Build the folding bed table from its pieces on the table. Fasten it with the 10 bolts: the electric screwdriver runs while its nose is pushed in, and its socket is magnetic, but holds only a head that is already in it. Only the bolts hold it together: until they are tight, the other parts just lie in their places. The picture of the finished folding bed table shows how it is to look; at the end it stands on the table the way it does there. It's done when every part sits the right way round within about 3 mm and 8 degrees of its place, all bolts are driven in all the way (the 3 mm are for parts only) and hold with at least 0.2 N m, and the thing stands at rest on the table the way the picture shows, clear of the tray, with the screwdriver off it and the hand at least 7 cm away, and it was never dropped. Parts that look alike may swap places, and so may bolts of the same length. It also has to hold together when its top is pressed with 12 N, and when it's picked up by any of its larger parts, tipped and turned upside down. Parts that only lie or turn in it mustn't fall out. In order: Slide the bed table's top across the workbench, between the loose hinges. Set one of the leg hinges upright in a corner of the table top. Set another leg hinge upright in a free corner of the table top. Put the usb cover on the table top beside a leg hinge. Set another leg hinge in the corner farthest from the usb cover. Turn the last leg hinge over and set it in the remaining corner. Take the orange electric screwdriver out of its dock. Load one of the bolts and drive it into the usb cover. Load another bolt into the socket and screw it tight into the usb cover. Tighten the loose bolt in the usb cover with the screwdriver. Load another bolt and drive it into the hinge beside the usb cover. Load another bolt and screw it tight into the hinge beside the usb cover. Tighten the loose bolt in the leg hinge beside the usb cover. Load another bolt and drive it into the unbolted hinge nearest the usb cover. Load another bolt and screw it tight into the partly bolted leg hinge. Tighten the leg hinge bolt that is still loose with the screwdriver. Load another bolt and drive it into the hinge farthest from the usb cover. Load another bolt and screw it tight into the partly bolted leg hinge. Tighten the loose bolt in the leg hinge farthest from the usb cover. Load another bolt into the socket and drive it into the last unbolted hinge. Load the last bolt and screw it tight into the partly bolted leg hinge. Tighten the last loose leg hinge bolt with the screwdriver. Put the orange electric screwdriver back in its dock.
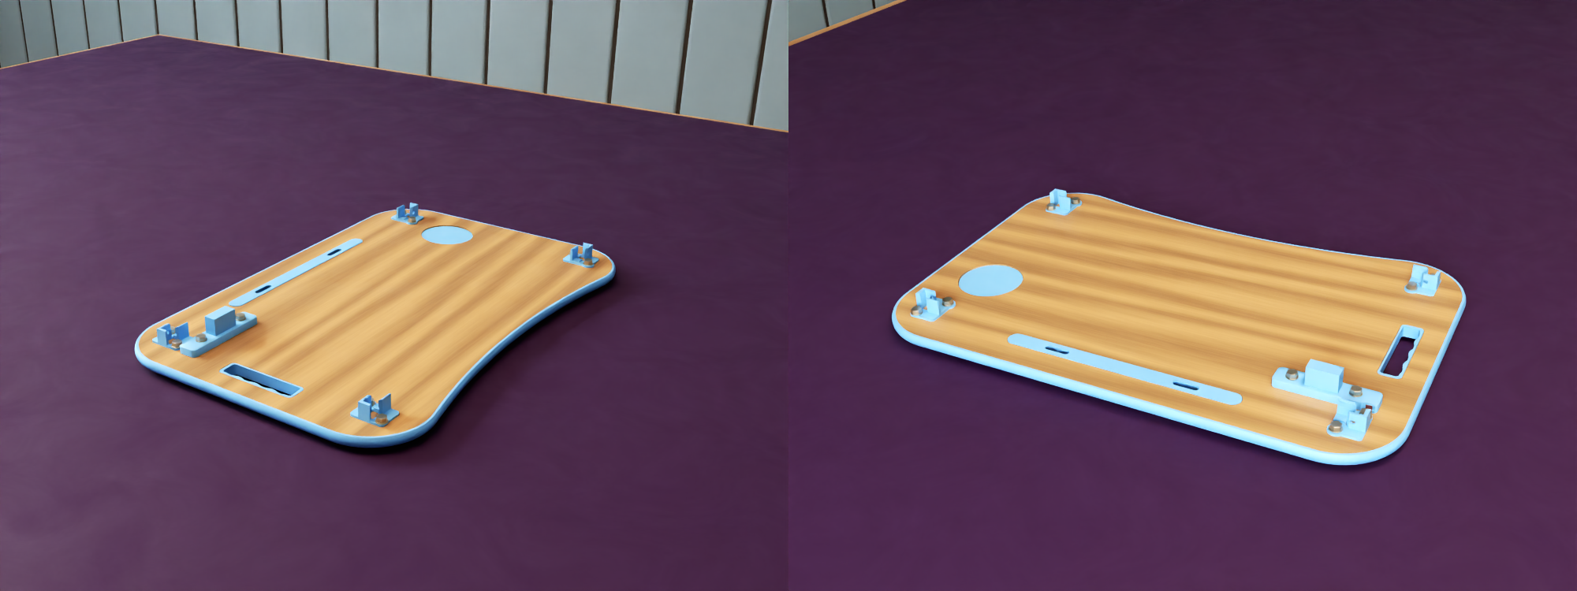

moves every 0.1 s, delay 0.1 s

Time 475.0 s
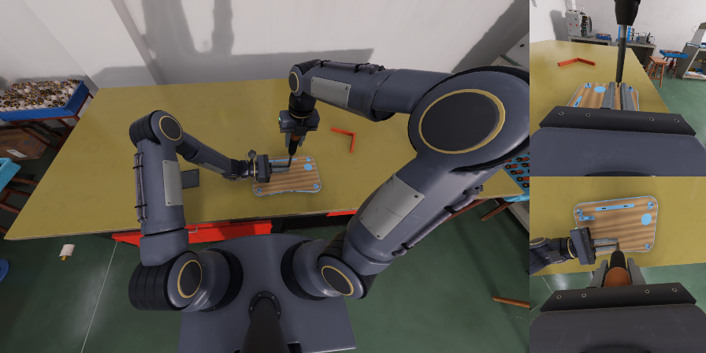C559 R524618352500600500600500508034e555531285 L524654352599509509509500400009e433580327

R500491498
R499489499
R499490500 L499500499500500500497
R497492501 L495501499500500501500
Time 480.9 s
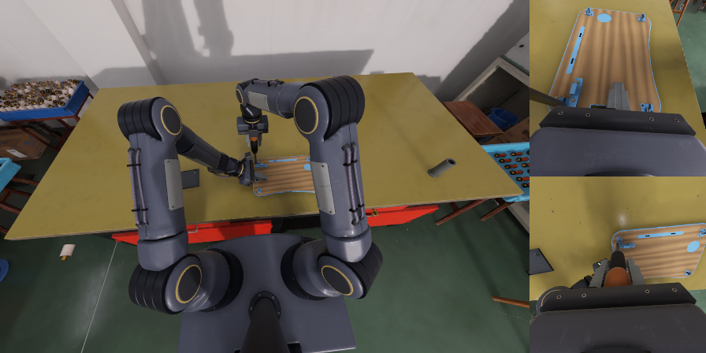C559 R488641372500600498600500508034e525550312 L500675351577563507509500400000e440566321

hold
hold
hold
hold
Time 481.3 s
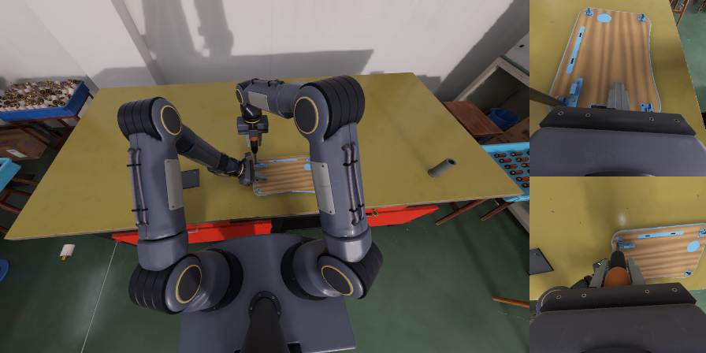C559 R488641372500600498600500508034e525550312 L500675351577563507509500400000e440566321

hold
hold
hold
hold
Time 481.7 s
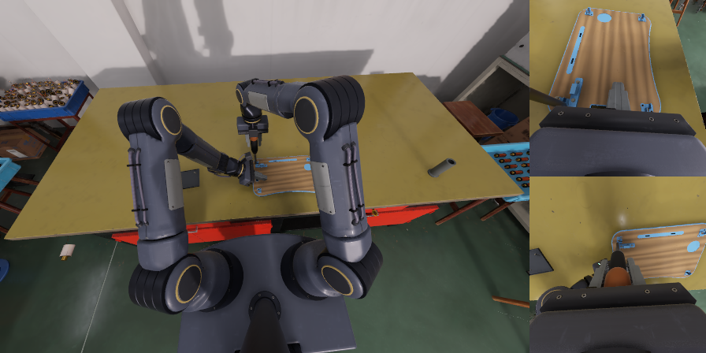C559 R488641372500600498600500508034e525550312 L500675351577563507509500400000e440566321

hold
R501499499
R502500499
hold
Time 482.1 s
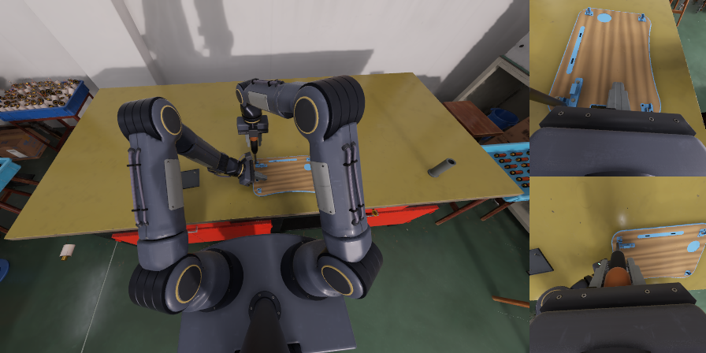C559 R488642372500600498600500508034e526550312 L500675351577563507509500400000e440566321

hold
R501499499
hold
hold
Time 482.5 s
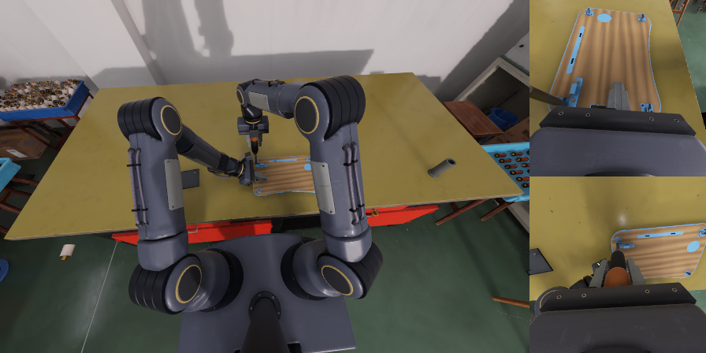C559 R489642372500600498600500508034e526550312 L500675351577563507509500400000e440566321

hold
hold
R500500500
R500501499
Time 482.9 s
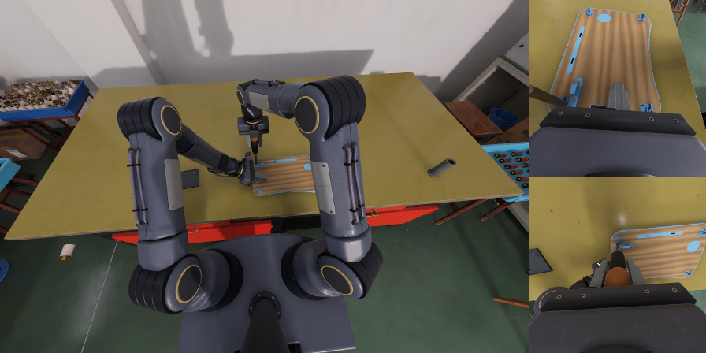C559 R489642372500600498600500508034e526550313 L500675351577563507509500400000e440566321

hold
R501499498
hold
R501499500
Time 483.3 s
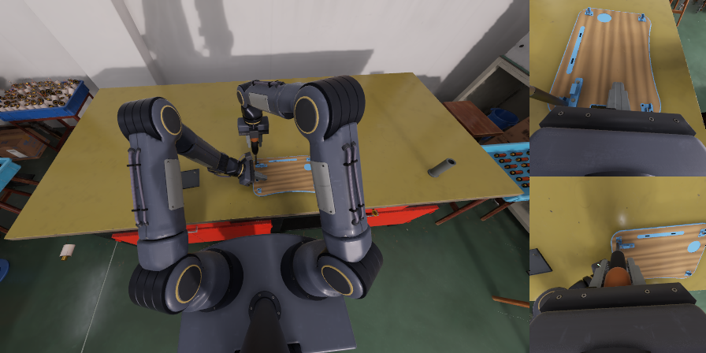C559 R489643372500600498600500508034e526550312 L500675351577563507509500400000e440566321

hold
hold
R500499500
R499499500
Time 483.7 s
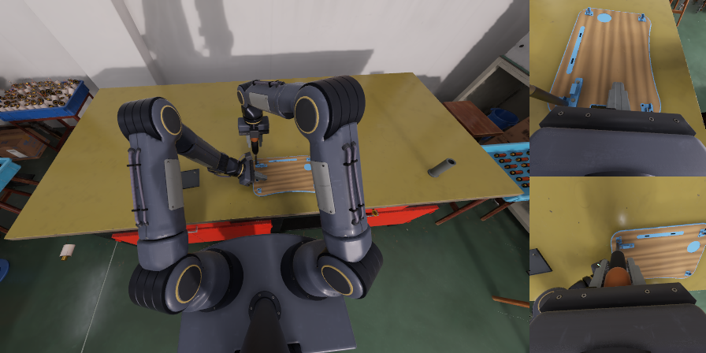C559 R489643372500600498600500508034e526550313 L500675351577563507509500400000e440566321

R499499499
R500499498
hold
hold
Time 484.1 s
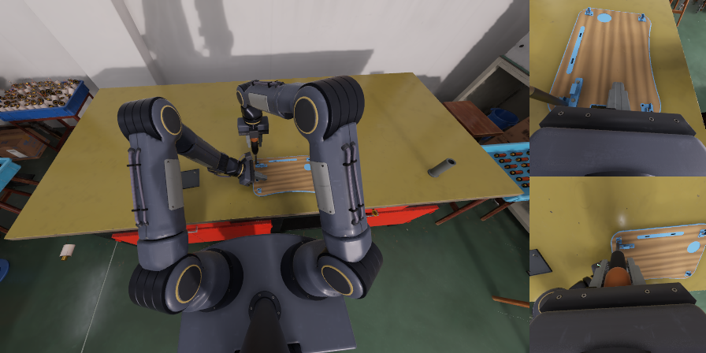C559 R489643372500600499600500508034e525550313 L500675351577563507509500400000e440566321

R501499499
R501500499
R500503499
R500504499
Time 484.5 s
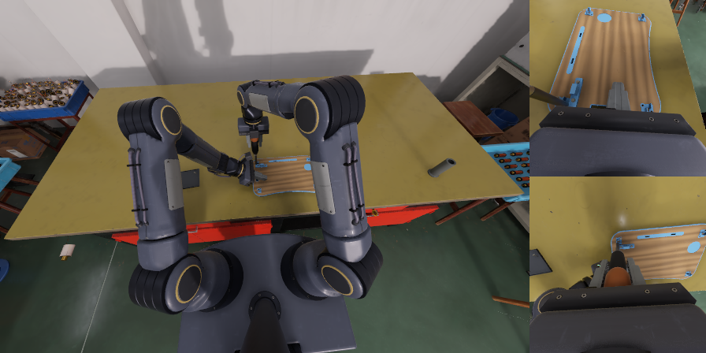C559 R489643373500600499600500508034e525550313 L500675351577563507509500400000e440566321

hold
hold
hold
hold
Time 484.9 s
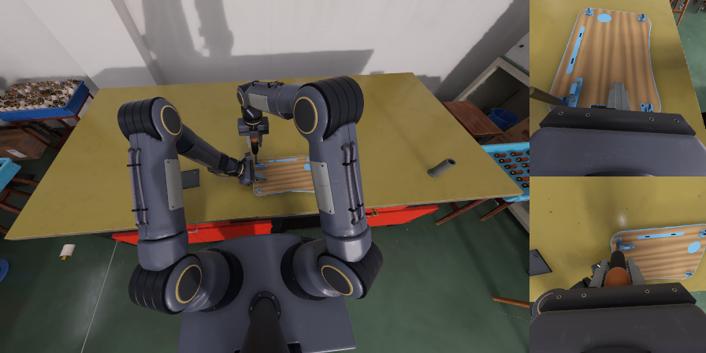C559 R489643373500600499600500508034e525550313 L500675351577563507509500400000e440566321

hold
hold
hold
hold
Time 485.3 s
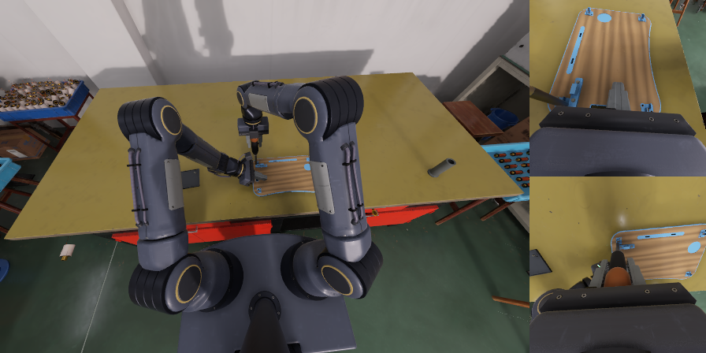C559 R489643373500600499600500508034e525550313 L500675351577563507509500400000e440566321

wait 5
R501503499
R501505499
hold
hold
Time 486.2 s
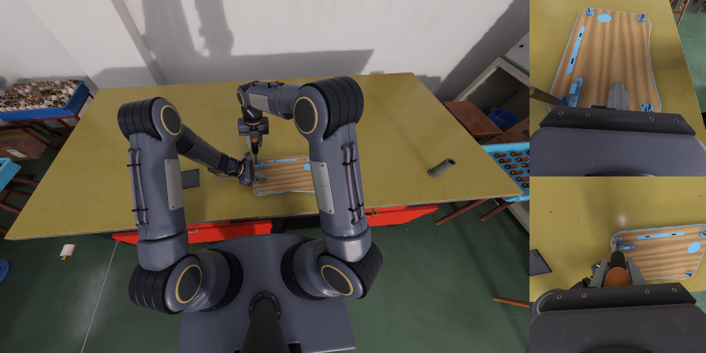C559 R489644373500600498600500508034e525550313 L500675351577563507509500400000e440566321

R501504499
hold
hold
R500504498
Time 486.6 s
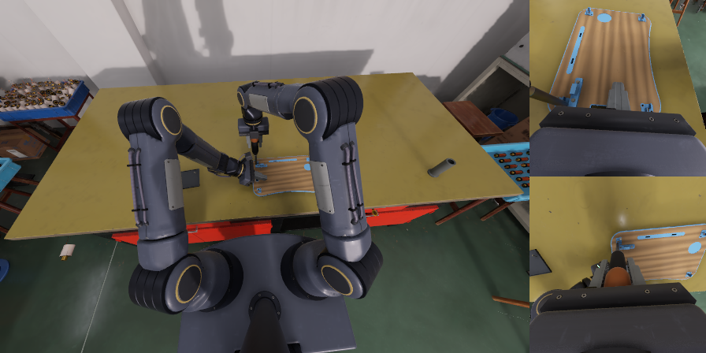C559 R489644373500600498600500508034e525550313 L500675351577563507509500400000e440566321

hold
R500504499
hold
hold
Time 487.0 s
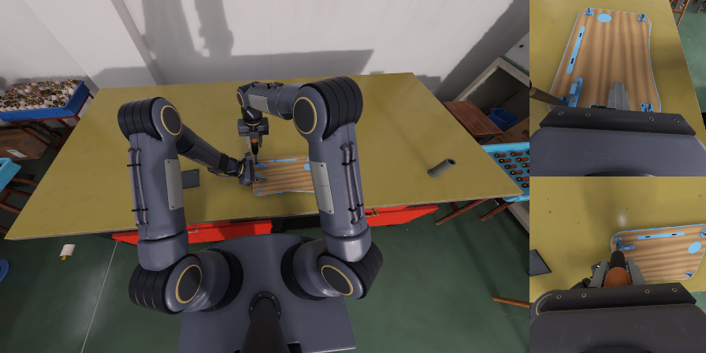C559 R489644373500600498600500508034e525551313 L500675352577563507509500400000e440566321

hold
hold
hold
hold
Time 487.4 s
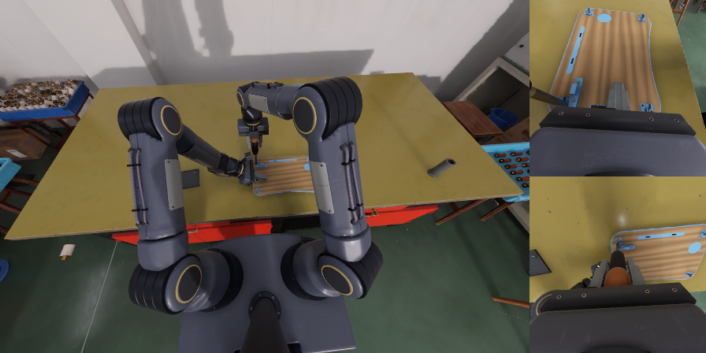C559 R489644373500600498600500508034e525551313 L500675351577563507509500400000e440566321

R500504499
hold
R500504498
hold
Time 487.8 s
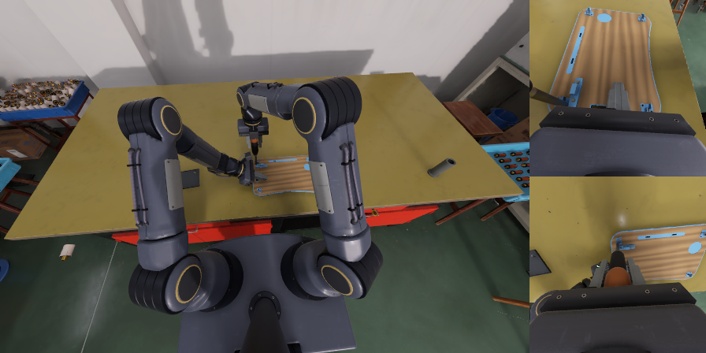C559 R489644373500600498600500508034e525551313 L500675352577563507509500400000e440566321

hold
hold
hold
hold
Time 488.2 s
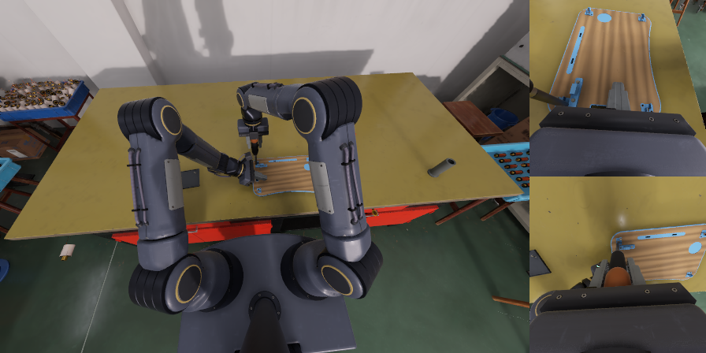C559 R489644373500600499600500508034e525551313 L500675351577563507509500400000e440566321

hold
R500503499
hold
hold
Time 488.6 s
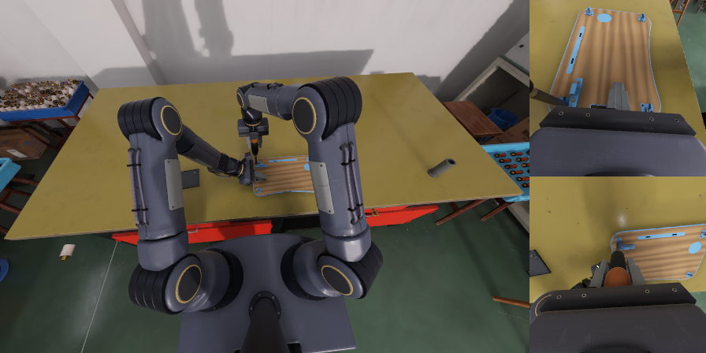C559 R489644373500600498600500508034e525551313 L500675351577563507509500400000e440566321

R501504499
R501505499
hold
hold
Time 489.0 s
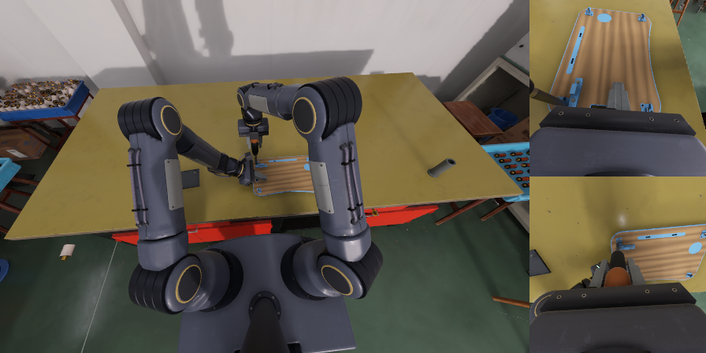C559 R489645373500600498600500508034e525551314 L500675352577563507509500400000e440566321

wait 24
R500502499
R500499499
R500496499
R500492499
R500489499
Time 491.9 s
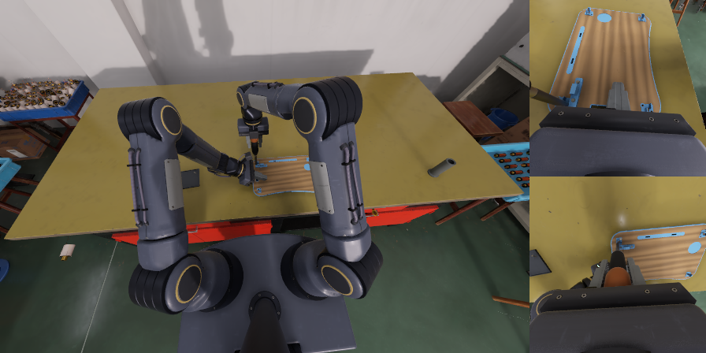C559 R489644373500600498600500508034e525550313 L500675351577563507509500400000e440565321

R501487498
R502490500
R503493502501500500500
R504495504
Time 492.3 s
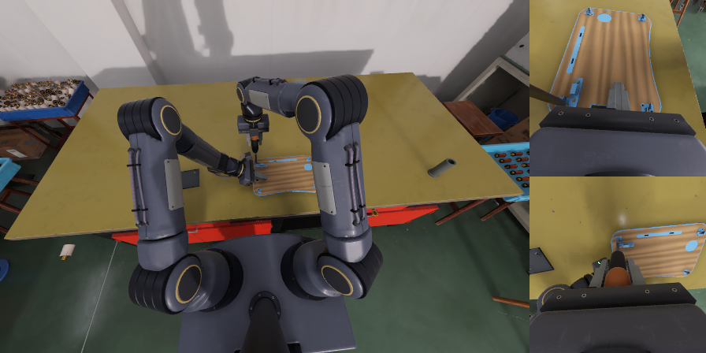C559 R489639373500600498600500508034e526549312 L500675351577563507509500400000e440565321

R504494505502500501500
R504494505
R504495504501500500500
R503496503501500500500
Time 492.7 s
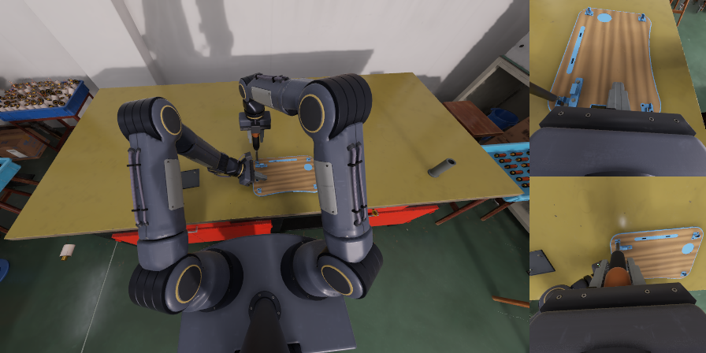C559 R491638375499600500600501508034e528549312 L500675351577563507509500400000e440565321

R501497500501500500500
R501498499
hold
hold
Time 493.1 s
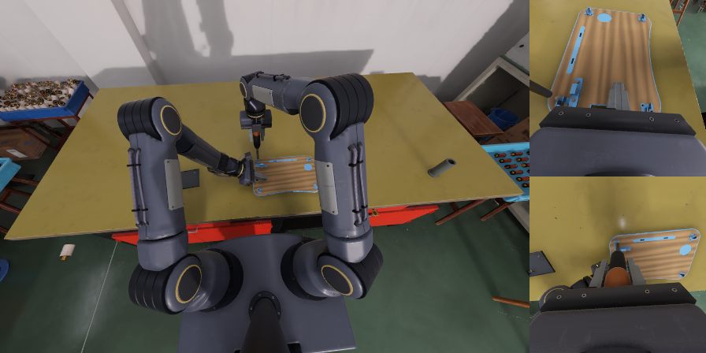C559 R491637376499600501600501508034e528548312 L500675351577563507509500400000e440565321

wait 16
R500500499
R500504499
R501508499
R501509500
R501507500
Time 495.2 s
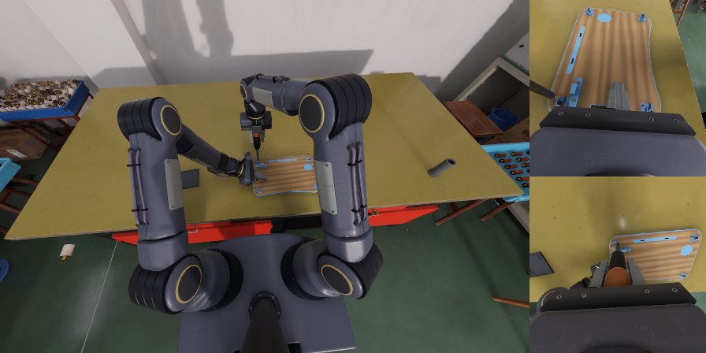C559 R491640376499600501600501508034e527549313 L500675351577563507509500400000e440565321

R500505499
R500503499
R500502499
R501501499
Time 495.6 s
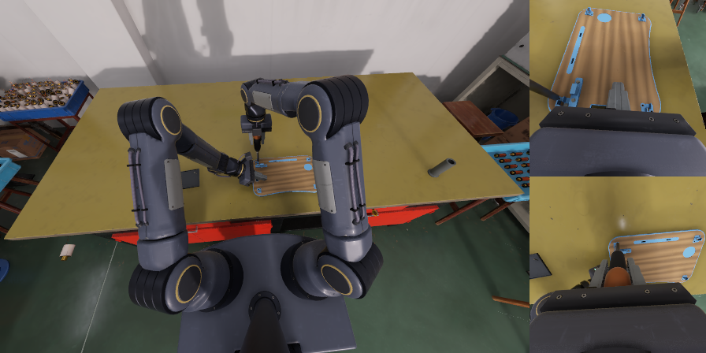C559 R491642376499600501600501508034e527550313 L500675351577563507509500400000e440566321

hold
R501501500
hold
R500501499
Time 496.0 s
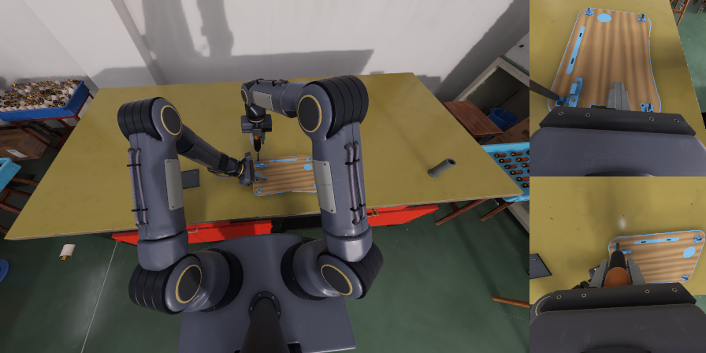C559 R491642376499600501600501508034e527550314 L500675351577563507509500400000e440566321

hold
hold
R501501498
hold
